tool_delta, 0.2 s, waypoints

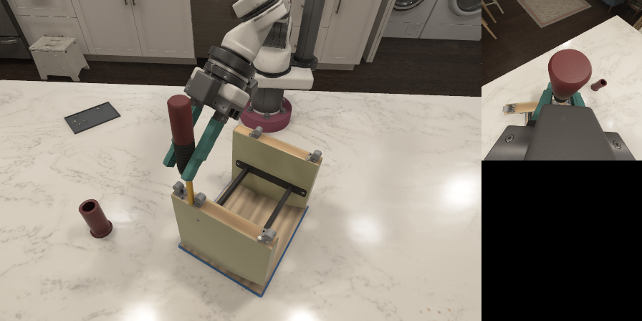R -78 321 295, -45 74 -50, -75 -1 66, 30. Camera 610, 3 72 69, 100 -4 0

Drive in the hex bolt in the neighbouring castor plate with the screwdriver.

R498500502500500501470
